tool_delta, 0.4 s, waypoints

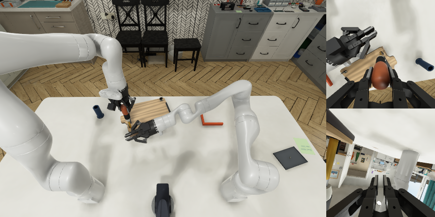R -169 677 368, -92 23 -30, 37 29 -88, 11. L -189 557 460, 0 100 -1, -97 0 23, 34. Camera 1581, 0 77 63, 100 0 0

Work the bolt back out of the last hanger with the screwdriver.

R500500500500500500500 L499499499500499500466
